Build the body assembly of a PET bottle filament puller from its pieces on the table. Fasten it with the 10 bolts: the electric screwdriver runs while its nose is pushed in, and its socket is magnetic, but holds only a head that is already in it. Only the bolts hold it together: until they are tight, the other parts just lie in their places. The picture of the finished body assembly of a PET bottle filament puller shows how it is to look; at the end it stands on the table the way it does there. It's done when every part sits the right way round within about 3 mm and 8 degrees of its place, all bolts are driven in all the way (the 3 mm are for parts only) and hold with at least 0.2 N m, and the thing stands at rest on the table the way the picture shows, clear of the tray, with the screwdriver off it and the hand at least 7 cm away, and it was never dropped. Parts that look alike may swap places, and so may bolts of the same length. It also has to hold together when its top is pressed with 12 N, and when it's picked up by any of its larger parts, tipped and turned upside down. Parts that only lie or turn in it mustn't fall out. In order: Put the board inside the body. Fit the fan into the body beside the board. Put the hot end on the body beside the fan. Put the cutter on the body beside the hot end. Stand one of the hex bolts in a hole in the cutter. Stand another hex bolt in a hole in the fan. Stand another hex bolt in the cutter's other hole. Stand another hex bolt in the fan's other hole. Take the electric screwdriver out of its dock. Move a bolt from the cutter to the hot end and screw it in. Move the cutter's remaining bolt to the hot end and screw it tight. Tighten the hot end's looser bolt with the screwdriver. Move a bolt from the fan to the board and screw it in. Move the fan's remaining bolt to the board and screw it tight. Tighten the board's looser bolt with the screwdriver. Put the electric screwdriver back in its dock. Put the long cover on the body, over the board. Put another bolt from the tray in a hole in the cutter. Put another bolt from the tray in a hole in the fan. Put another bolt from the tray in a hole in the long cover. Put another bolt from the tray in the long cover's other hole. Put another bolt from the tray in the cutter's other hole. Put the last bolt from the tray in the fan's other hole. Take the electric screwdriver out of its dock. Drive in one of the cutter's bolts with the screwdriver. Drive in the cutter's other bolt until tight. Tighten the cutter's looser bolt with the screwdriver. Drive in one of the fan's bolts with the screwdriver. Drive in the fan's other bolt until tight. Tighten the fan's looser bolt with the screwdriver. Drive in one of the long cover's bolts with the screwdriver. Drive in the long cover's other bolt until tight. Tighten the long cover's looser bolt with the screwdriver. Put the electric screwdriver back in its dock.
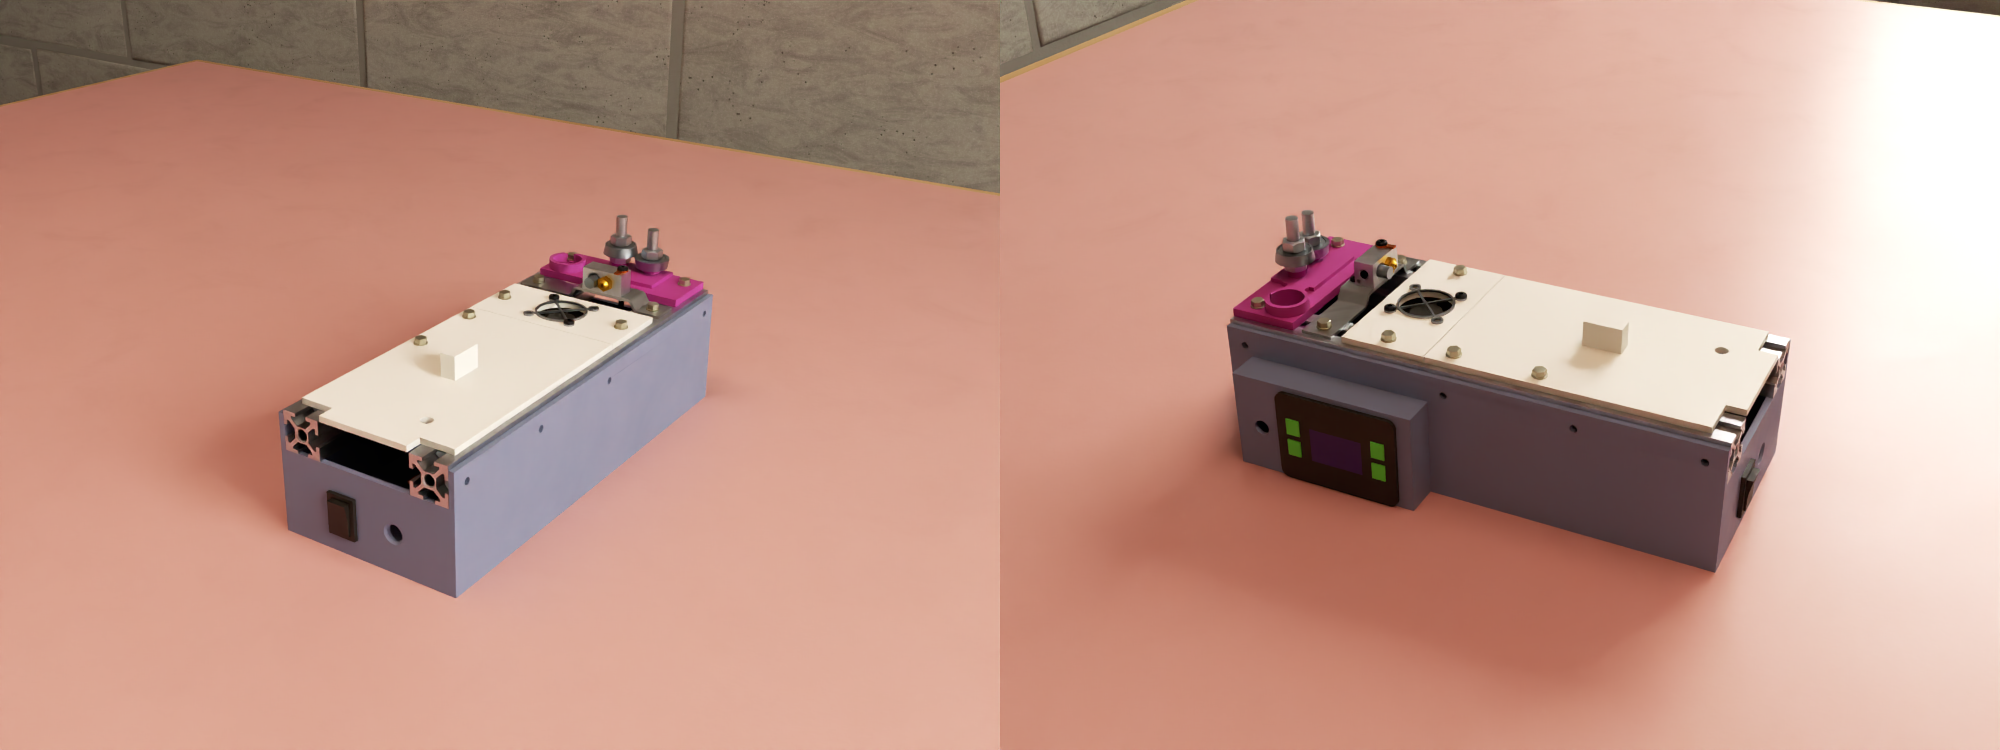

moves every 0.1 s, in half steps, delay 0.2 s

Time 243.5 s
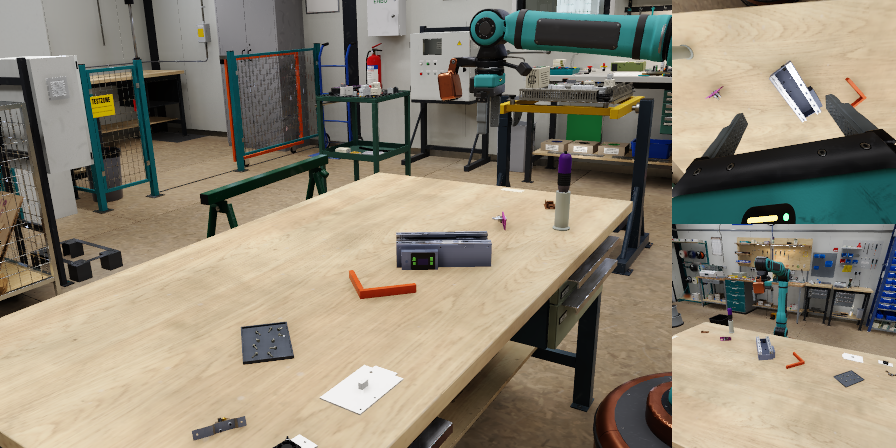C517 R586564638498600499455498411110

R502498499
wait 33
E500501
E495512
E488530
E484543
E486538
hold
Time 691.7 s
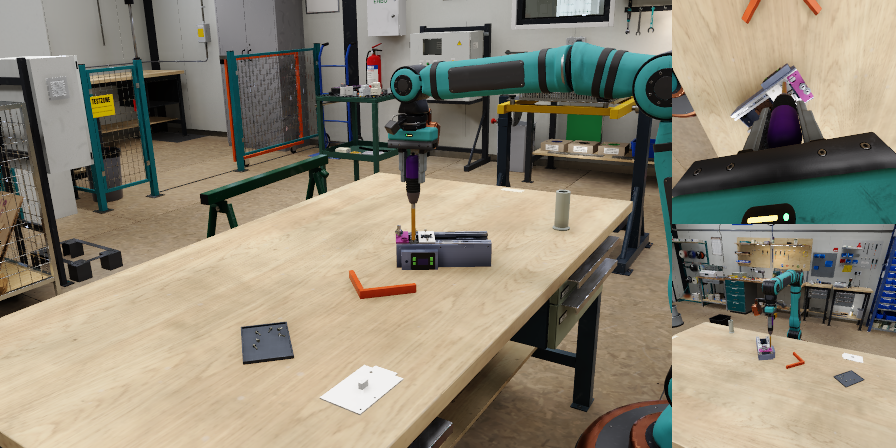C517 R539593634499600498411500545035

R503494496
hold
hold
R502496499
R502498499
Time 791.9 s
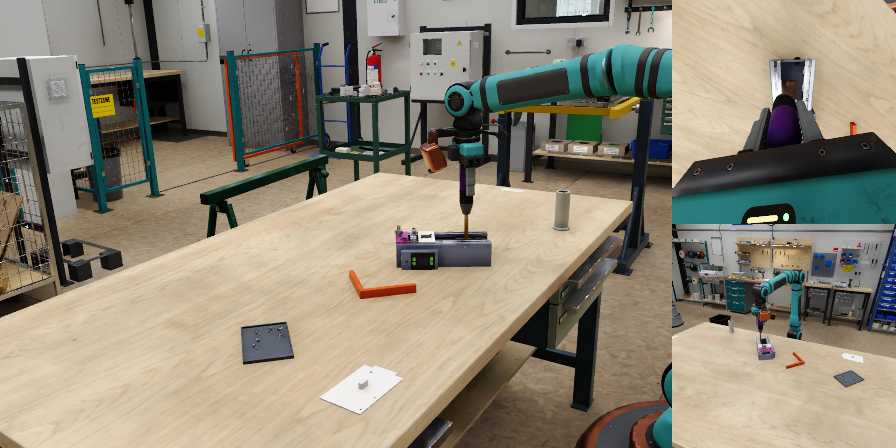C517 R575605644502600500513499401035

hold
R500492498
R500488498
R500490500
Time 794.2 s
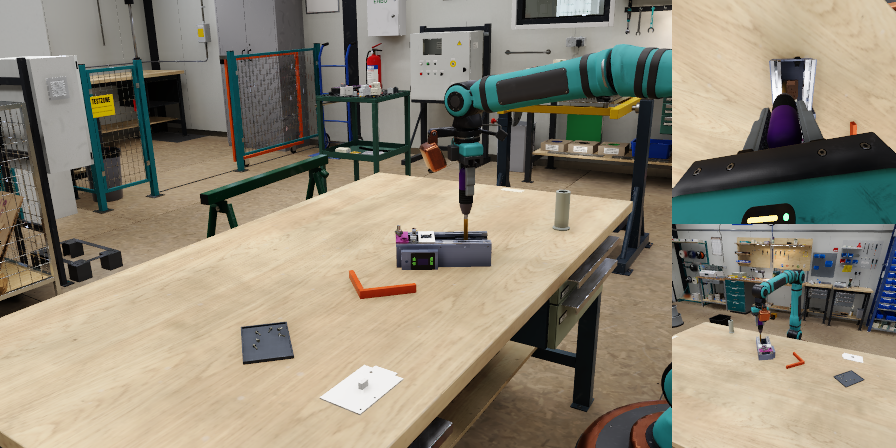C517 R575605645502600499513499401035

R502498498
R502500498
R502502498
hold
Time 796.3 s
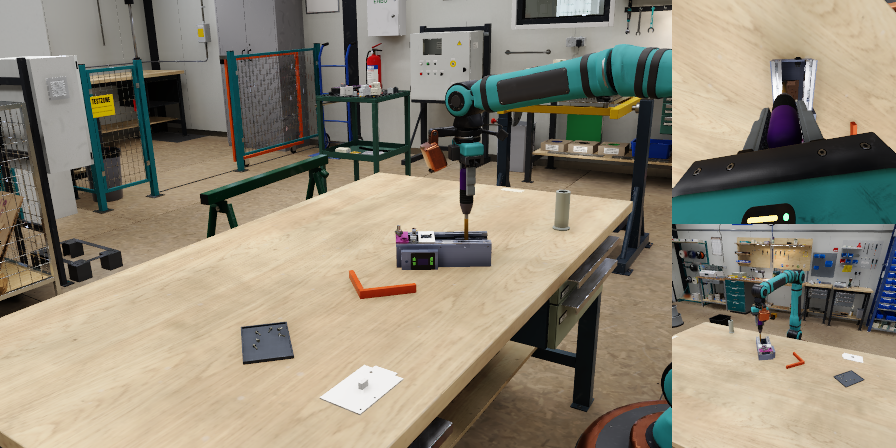C517 R575605645502600499513499401035

hold
hold
hold
hold
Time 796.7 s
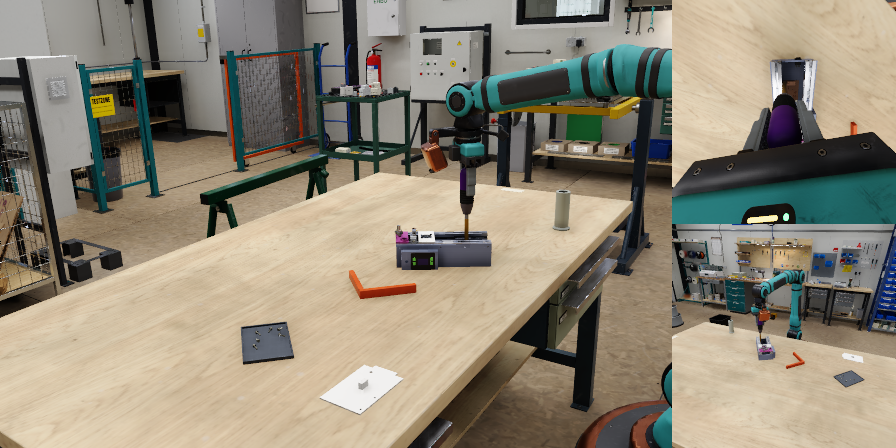C517 R576605645501600500513500401035

hold
hold
hold
hold
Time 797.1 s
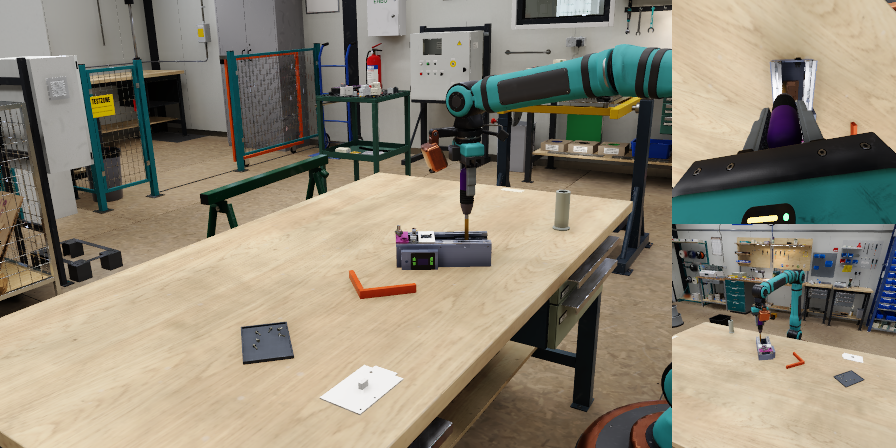C517 R576605645502600500513500401035

hold
hold
hold
hold
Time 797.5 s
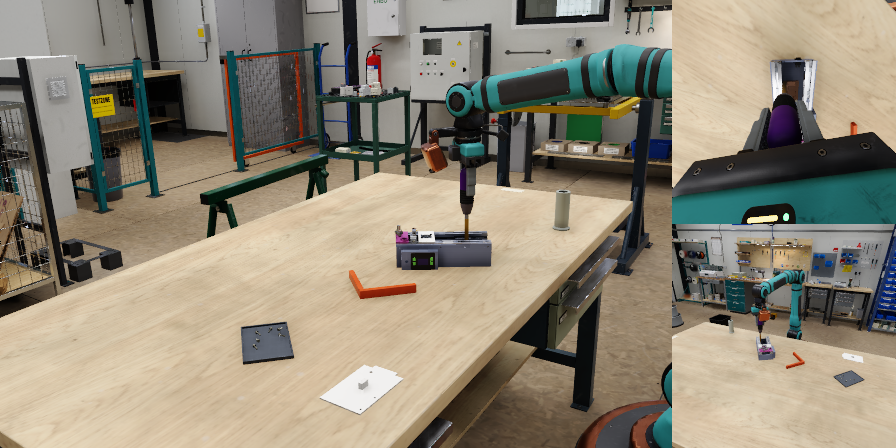C517 R576605645502600500513500401035

R500496498
R500492498
R501494496
R501498496
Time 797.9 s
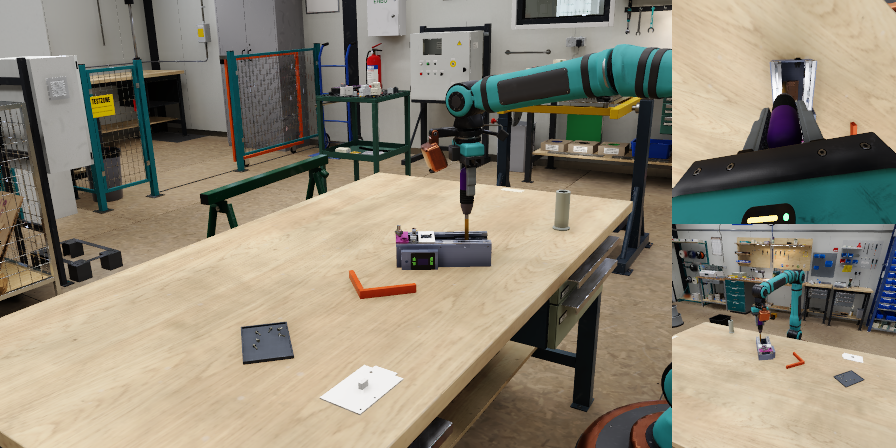C517 R576605645502600500513499401035

hold
R500500498
hold
hold
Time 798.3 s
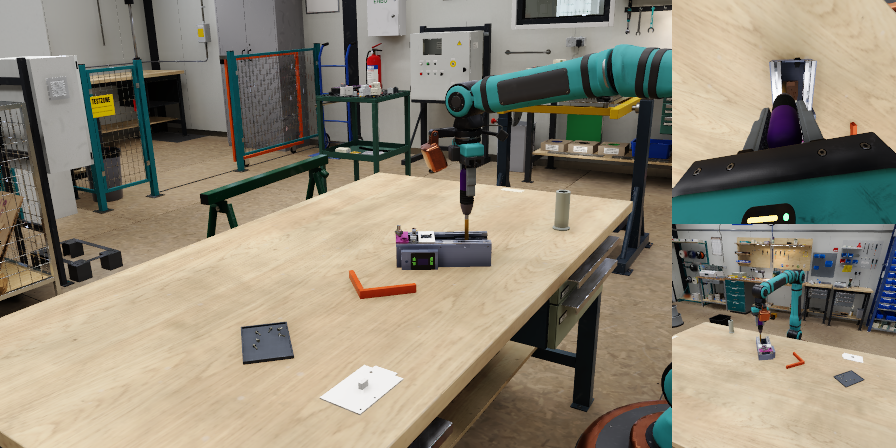C517 R576605645502600500513499401035

hold
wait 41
R501496496
hold
R501500496
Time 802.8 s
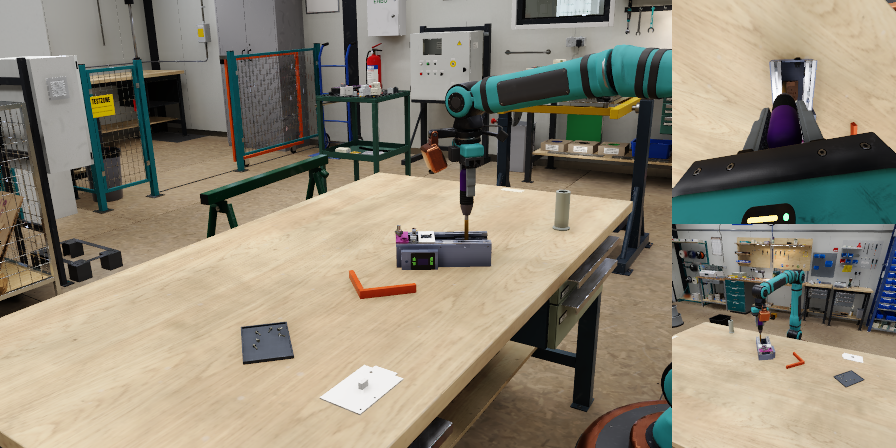C517 R575605645502600500513499401035

R501502496
hold
R500500498
hold
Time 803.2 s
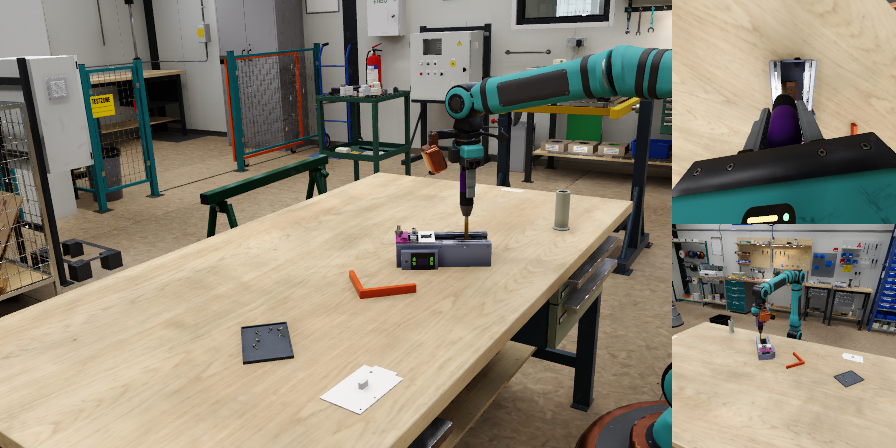C517 R575606644502600500513499401035

R502500498
hold
hold
R500500498
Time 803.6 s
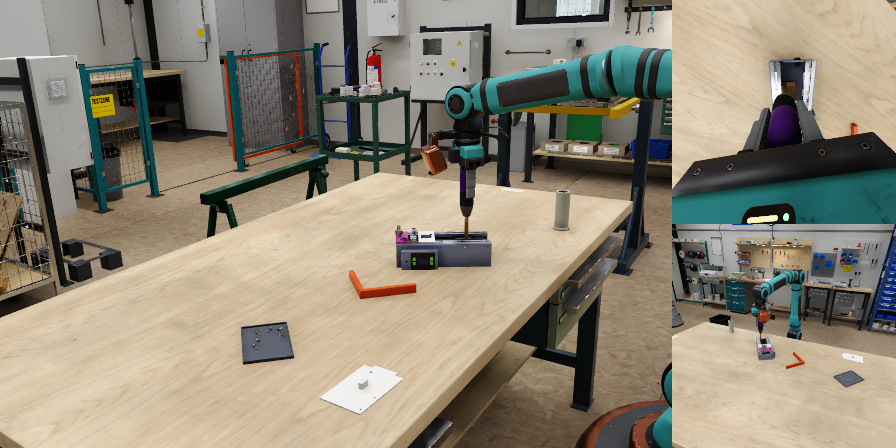C517 R575606644502600500513499401035

hold
hold
hold
hold
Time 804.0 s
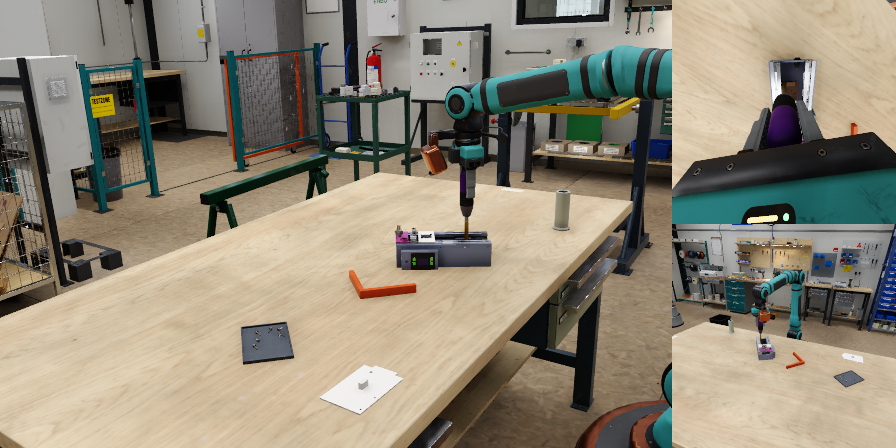C517 R575606644502600500513499401035

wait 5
R502498498
R502496500
R502494500
hold
hold
hold
R502496498
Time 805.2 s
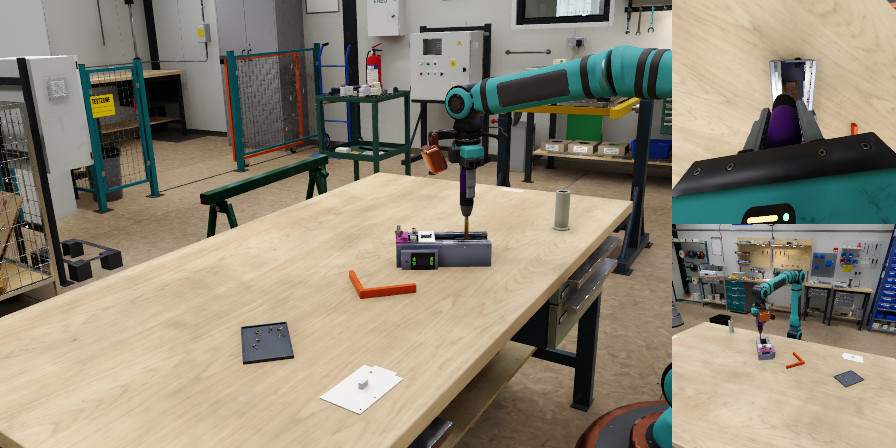C517 R576606645502600500513499401035

R502498498
hold
R500498498
hold
R500498498500500498500
hold
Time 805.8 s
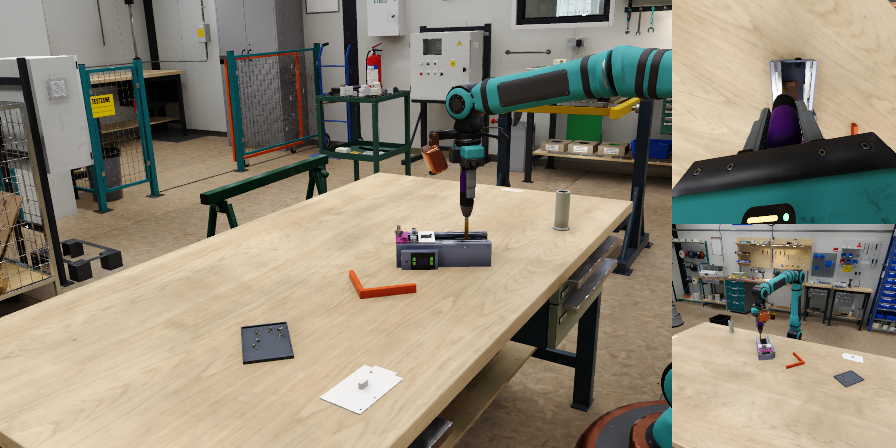C517 R576606645501600500513499401035

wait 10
R502502498
R502504498
R502506498
R500506498
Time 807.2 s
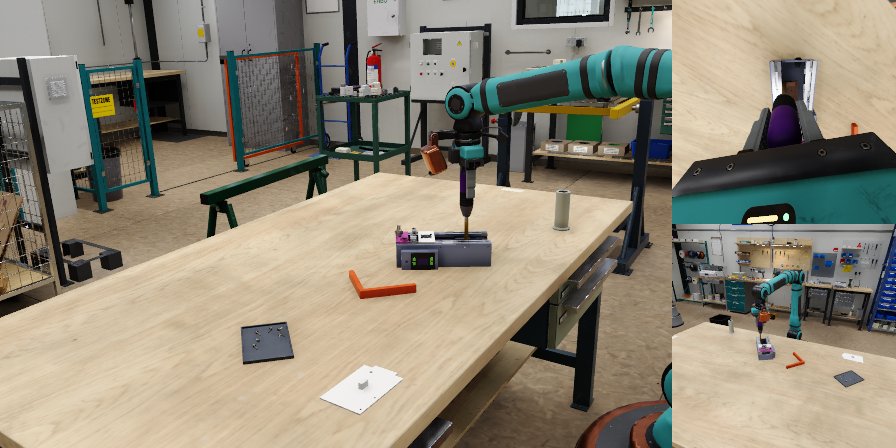C517 R575606645502600500513499401035

hold
hold
hold
hold
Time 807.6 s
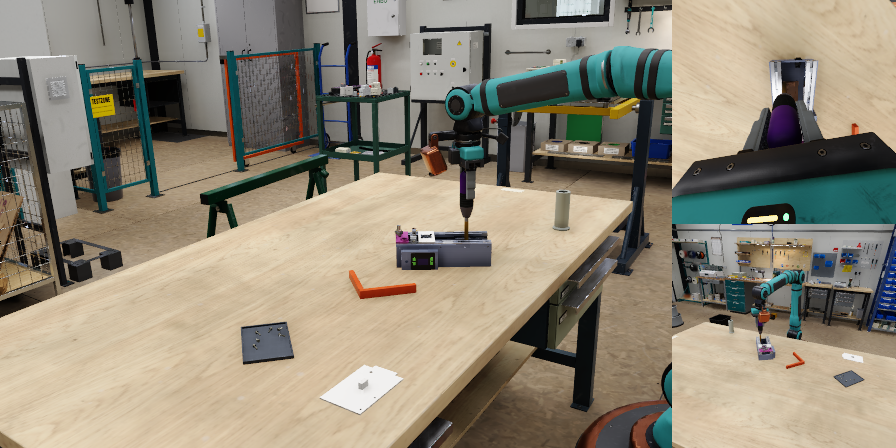C517 R575607645502600500513499401035

hold
hold
R502504498
hold
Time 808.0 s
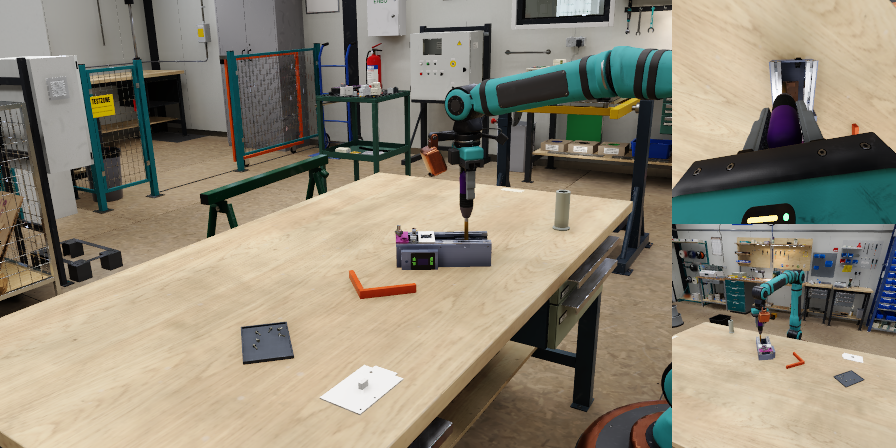C517 R575607645502600500513499401035

hold
hold
R502504496
hold
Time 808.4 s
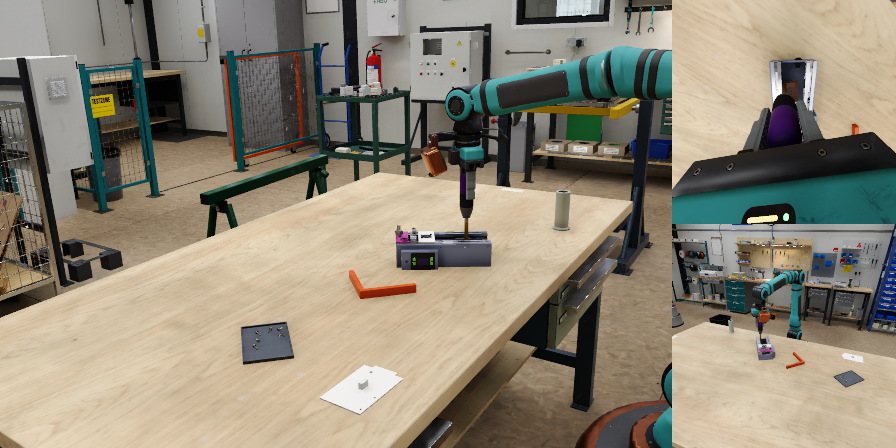C517 R575607645502600500513499401035

hold
hold
hold
hold
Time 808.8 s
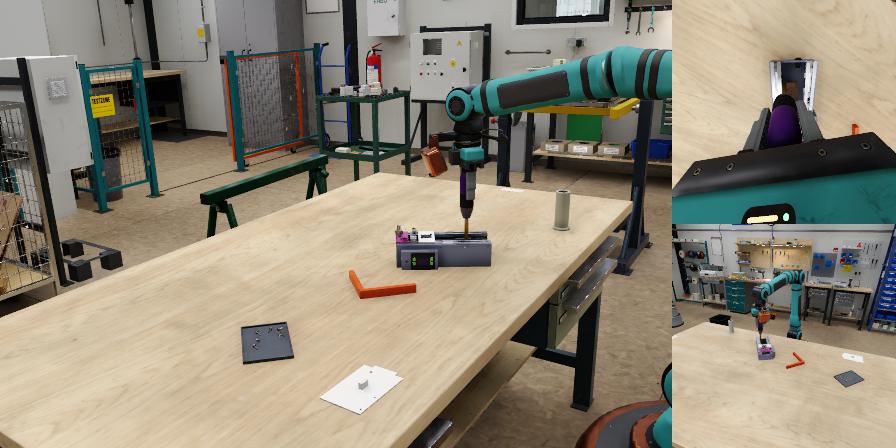C517 R576608645502600500513500401035

hold
hold
R502504498
hold
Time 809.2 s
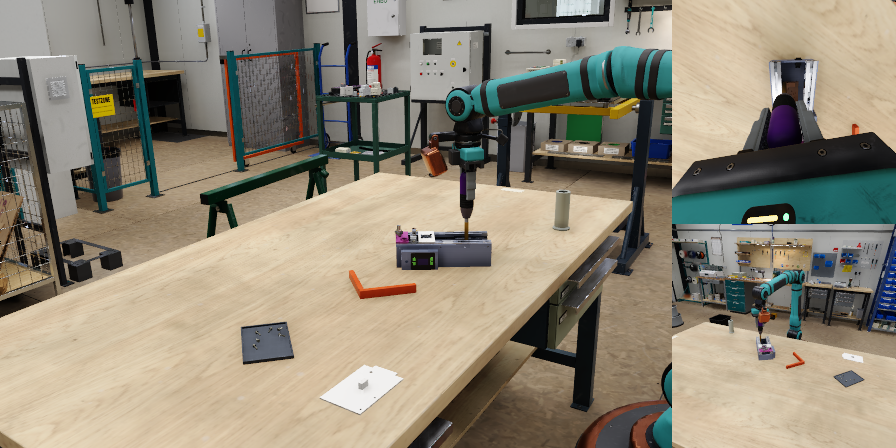C517 R576608645502600500513500401035

hold
hold
hold
hold
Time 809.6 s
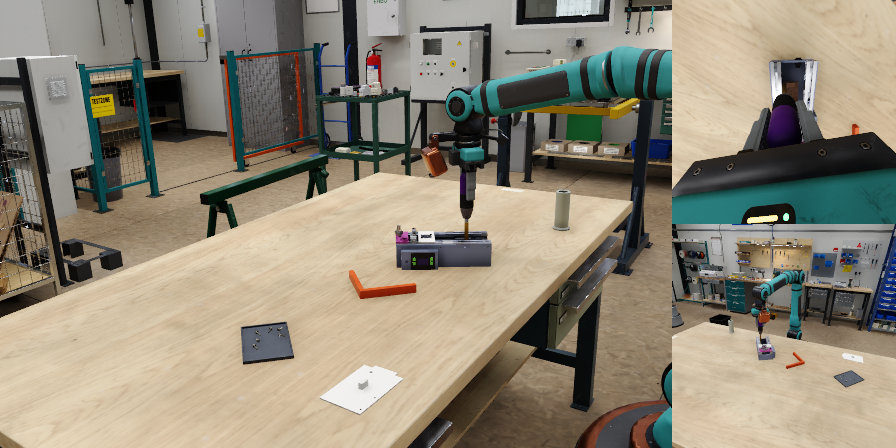C517 R576608645502600500513500401035

R502504498
hold
R500504498
hold
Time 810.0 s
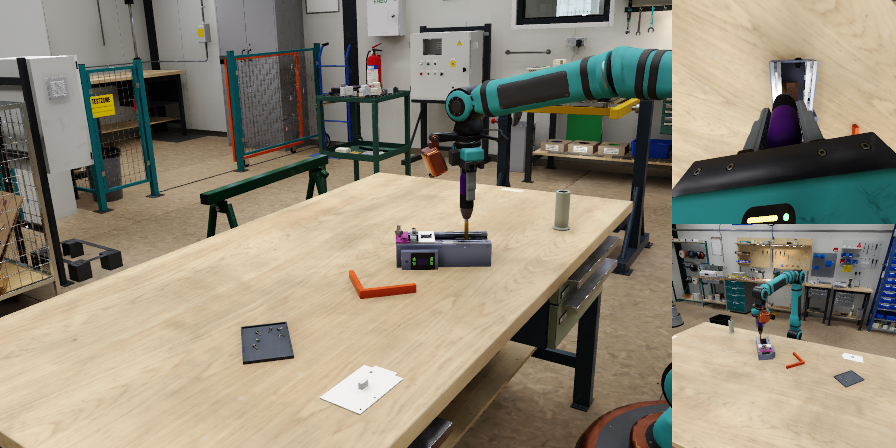C517 R576608645502600500513500401035

R502504498
R502504498
hold
hold
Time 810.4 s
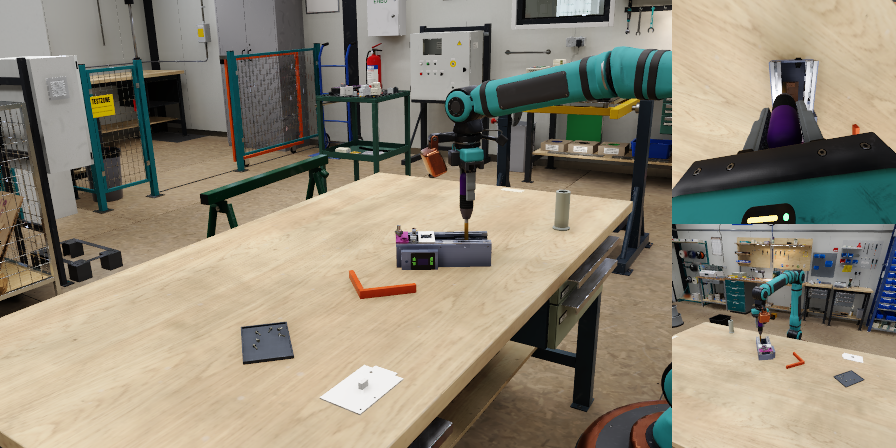C517 R575608645502600500513500401035

hold
hold
R501504496
hold
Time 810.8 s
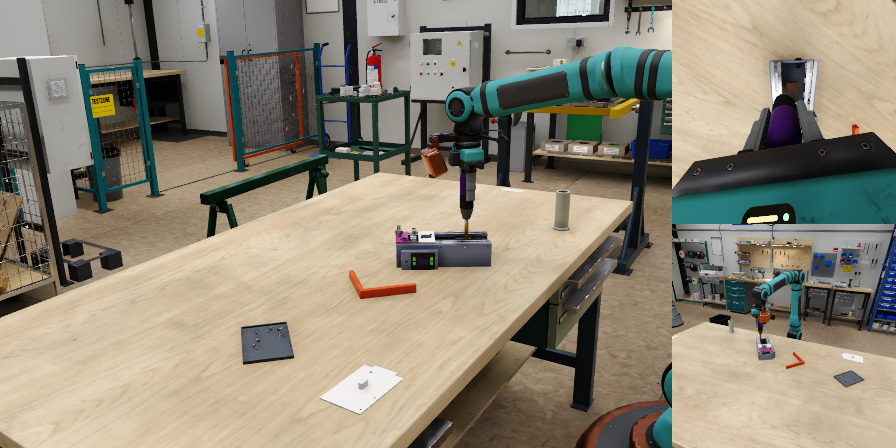C517 R576608645502600500514500401035

hold
hold
hold
hold
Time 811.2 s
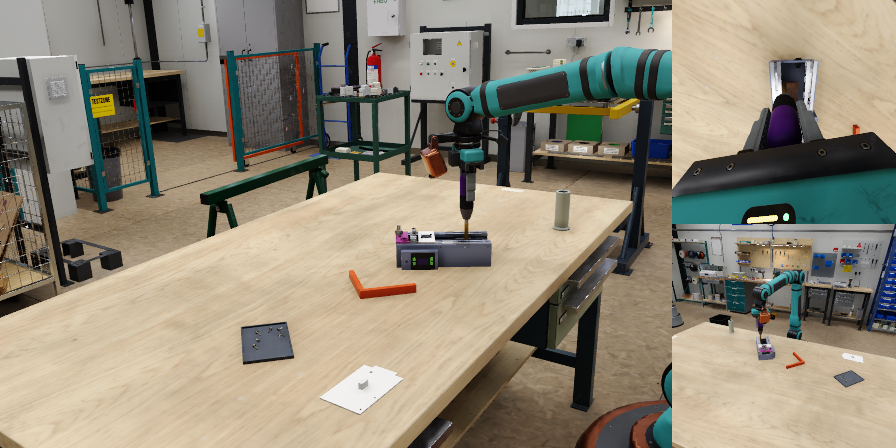C517 R575608644502600500513500401035

hold
hold
hold
hold
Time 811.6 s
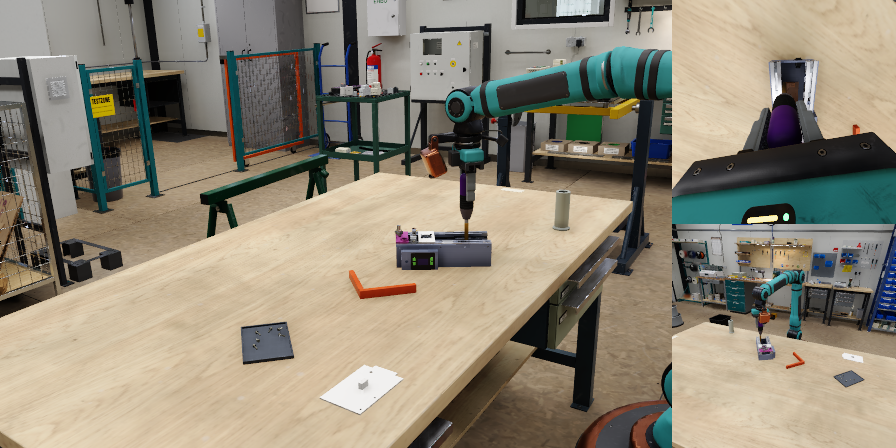C517 R575608644502600500513500401035

hold
hold
hold
hold
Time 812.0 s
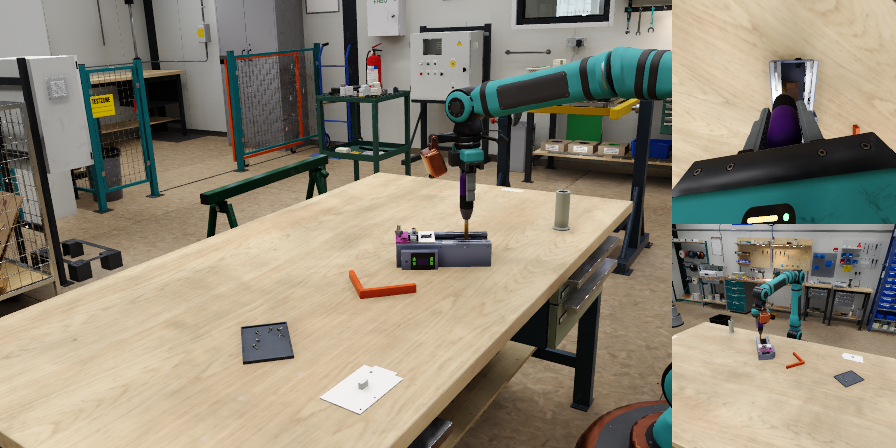C517 R575608644502600500513500401035

hold
hold
hold
hold
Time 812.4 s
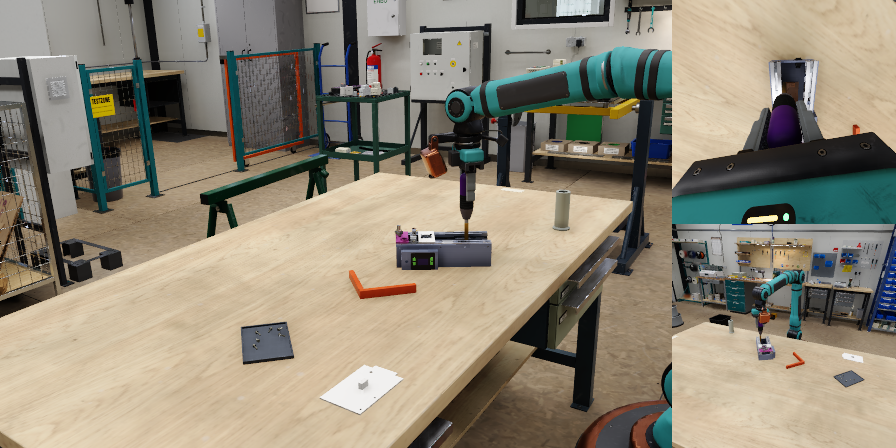C517 R575608644502600500513500401035

hold
hold
hold
hold
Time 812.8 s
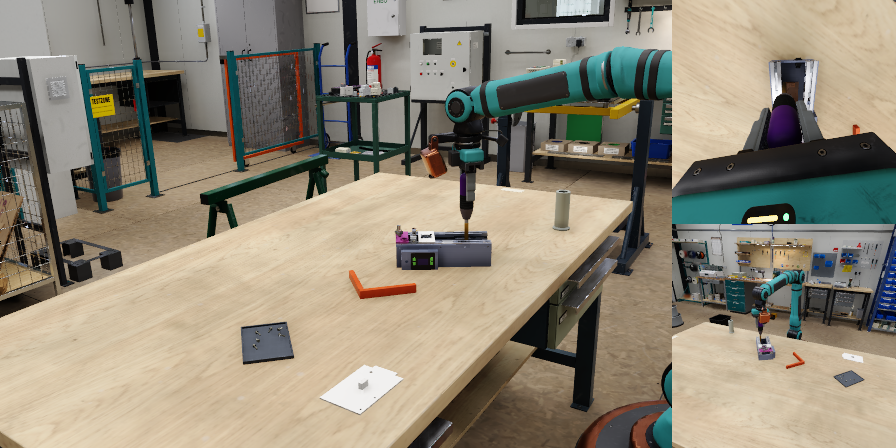C517 R575608644502600500513500401035

hold
hold
R502500498
R502498498
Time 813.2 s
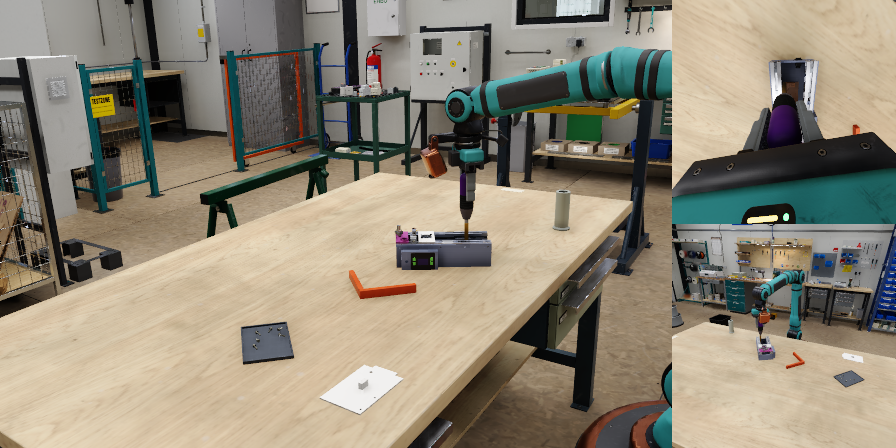C517 R575608644502600500513500401035

R502496498498496500500
R502492498500494500500
R503460496500494500500
R501418494
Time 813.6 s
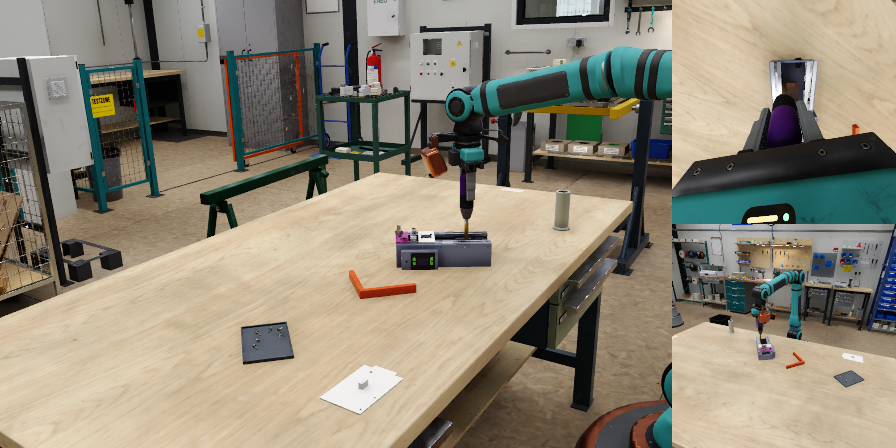C517 R576608645502600500513500401035

R497394491
R493402491500504500500
R476432486500520500500
R455454477500542500500
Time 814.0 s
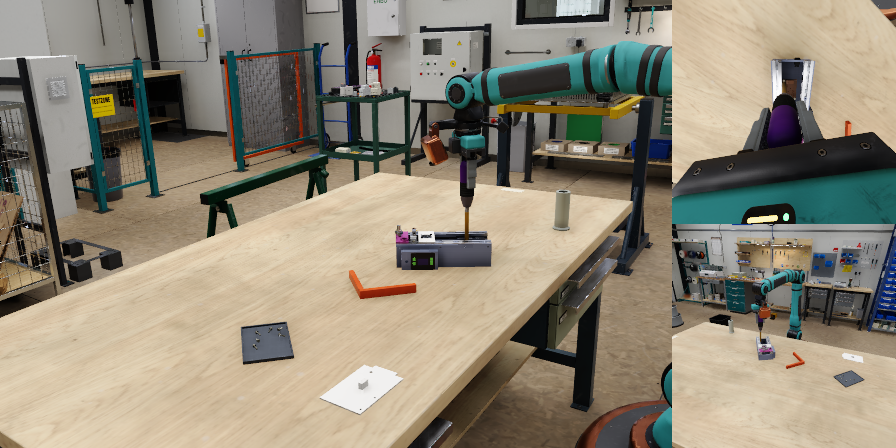C517 R576598644502600500516500401035

R439480470502558500500
R434502466502566502500
R447530472502552502500
R467552482500532502500
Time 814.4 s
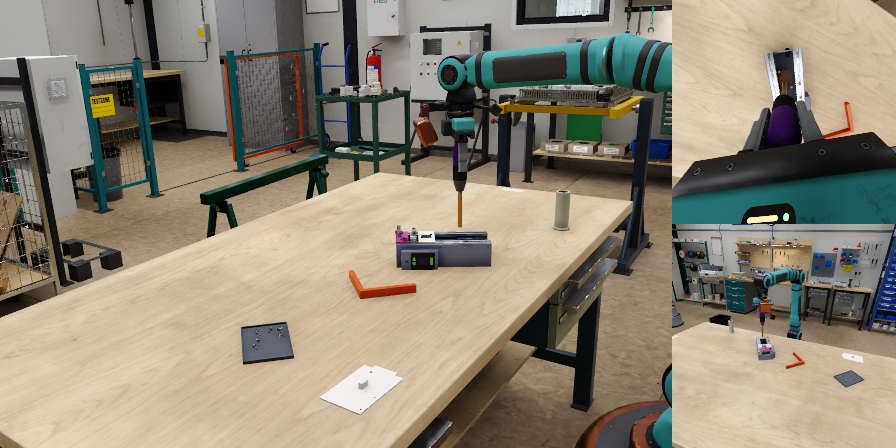C517 R569589641502600499496499400035

R489560490
R500558494
R503538495
hold
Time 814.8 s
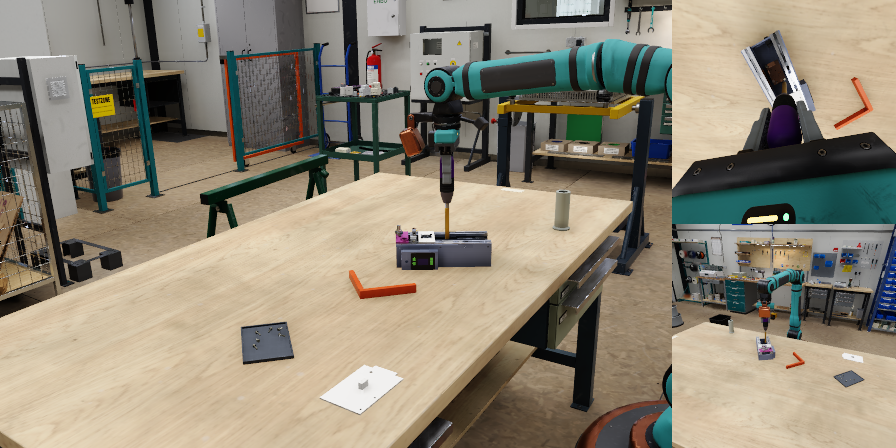C517 R562596638502600499472499404035

hold
hold
hold
hold
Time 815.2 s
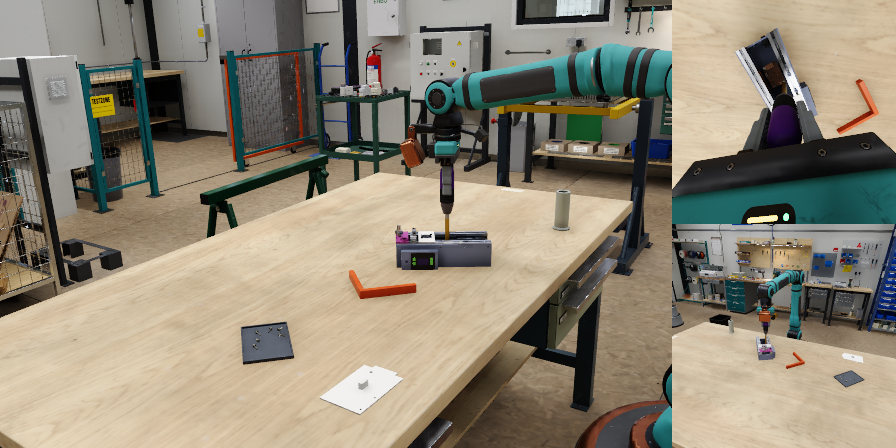C517 R562602637501600499472499404035

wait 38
R501500498
R502502499
R502506499
R502508499
R501510498
R499510498
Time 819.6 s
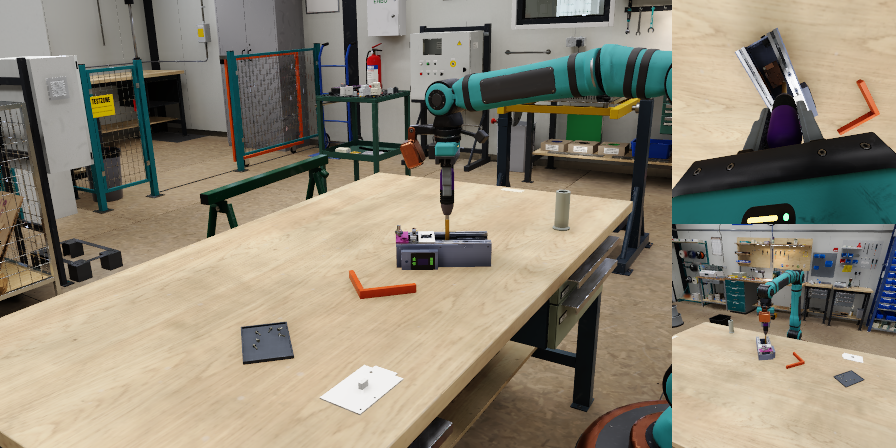C517 R562603637501600499472499404035

R499508498
R500506500
R502504499
R502502499
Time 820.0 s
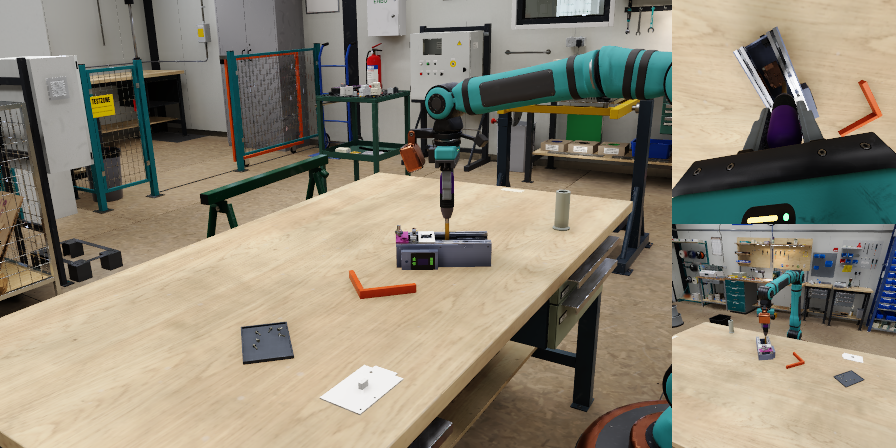C517 R562605638501600499472499404035

R501502498
R501502498
R501502498
R501504498
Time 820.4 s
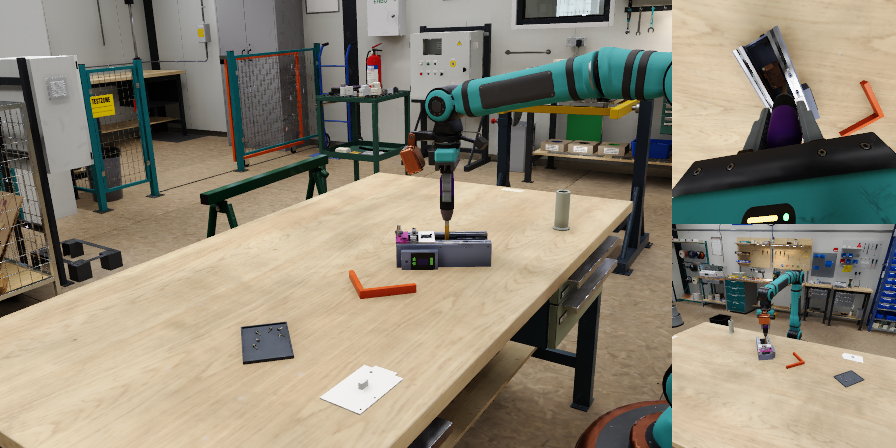C517 R562606638501600499472499404035

hold
hold
hold
hold
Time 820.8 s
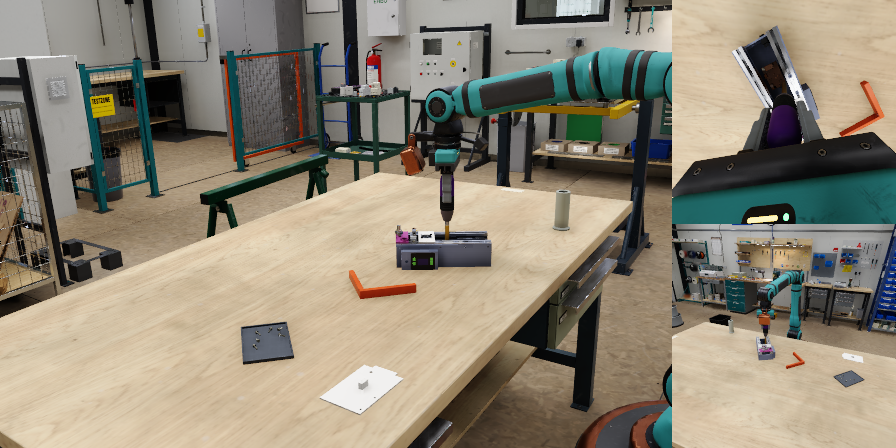C517 R562607638501600499472499404035

hold
hold
hold
R500502500
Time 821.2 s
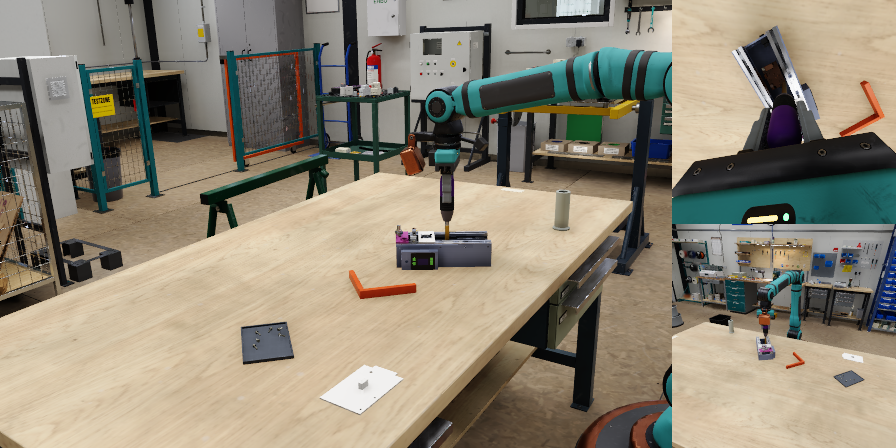C517 R562607638501600499472499404035

hold
R502504499
hold
R502504499
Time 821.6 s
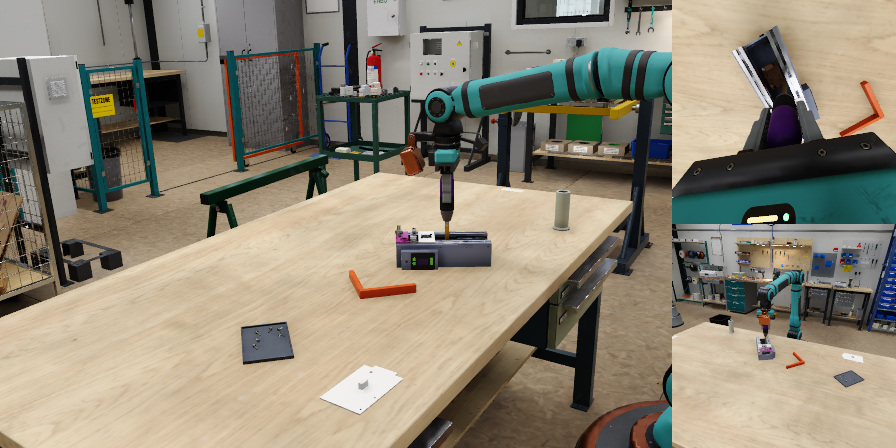C517 R562607638502600499472499404035

hold
hold
R501502498
hold
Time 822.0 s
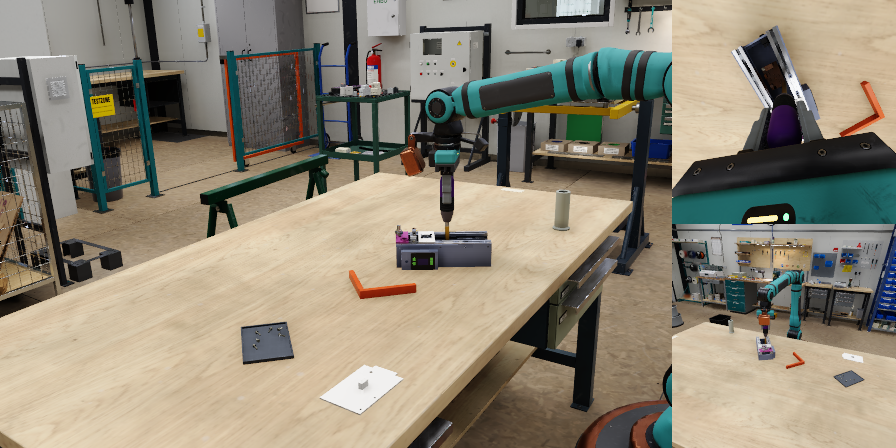C517 R562607638501600499472499404035

hold
hold
hold
R502504499
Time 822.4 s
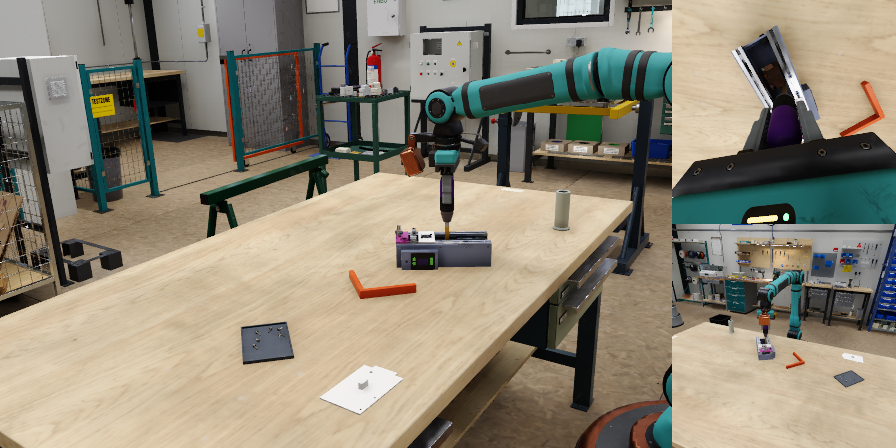C517 R562607638501600499472499404035

hold
hold
hold
hold
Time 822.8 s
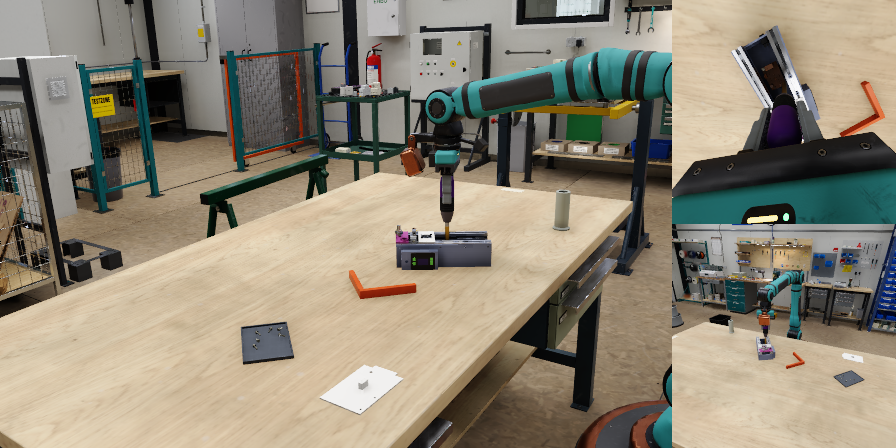C517 R562608638501600499472499404035

hold
R500504500
hold
hold
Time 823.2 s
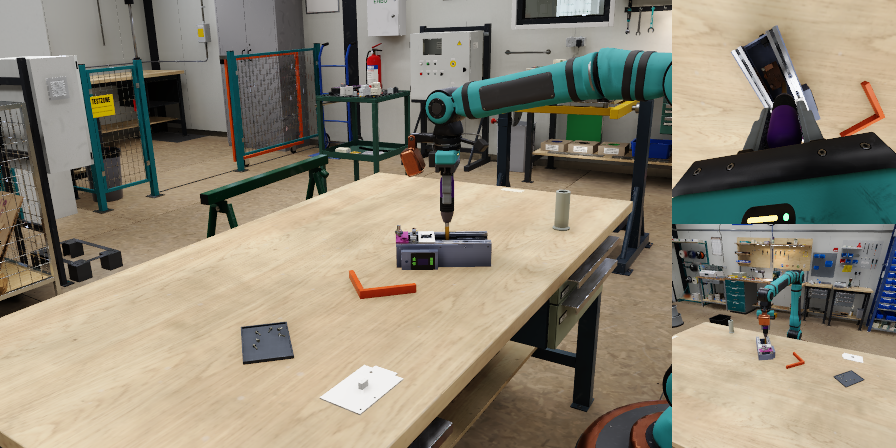C517 R562608638501600499472499404035

hold
R503502497
hold
hold
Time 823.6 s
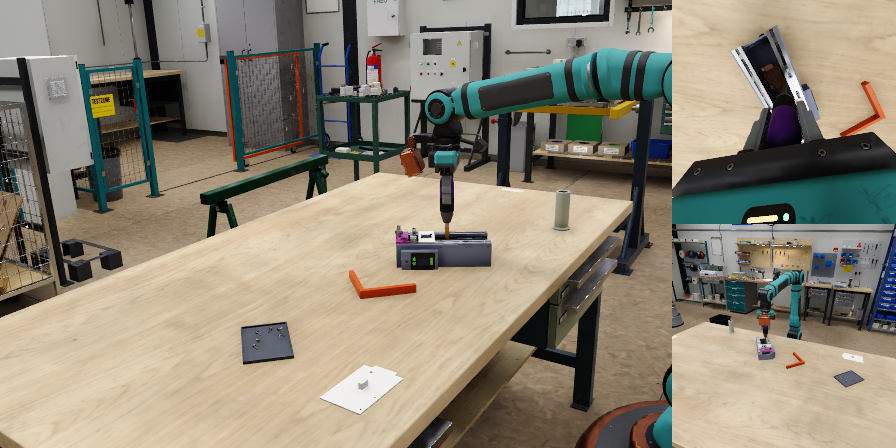C517 R562608638502600498472499404035

R502504499
hold
hold
hold
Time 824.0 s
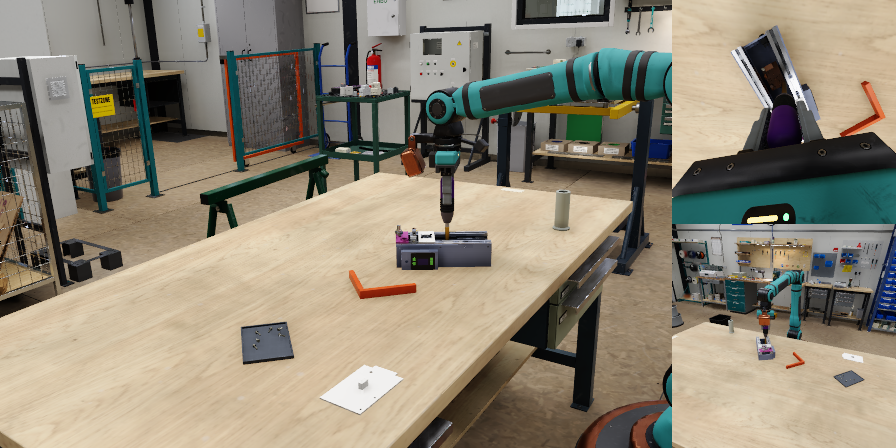C517 R562608638501600499472499404035

hold
hold
hold
hold
